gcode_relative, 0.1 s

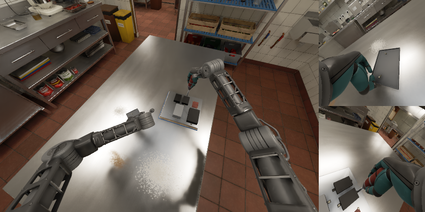R 739 -215 940, -5 2 -100, 98 20 -5, 27, tips 16 24 124, 24 66 125, 6 67 125, -10 44 56. L 494 162 794, 1 1 -100, -33 -94 -1, 2, tips 17 -35 107, 18 -59 108, 7 -43 74, -10 -40 66. Base. Head 0 58. Camera 228 0 1477, 52 0 -85, 0 -100 0

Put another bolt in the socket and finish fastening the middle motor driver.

T1 G91 G1 X-0.7 Y0.1 Z-3.5 A0.0 B0.0 C0.0 S11.9
T2 G91 G1 X0.0 Y0.0 Z0.0 A0.0 B0.0 C0.0 S1.1
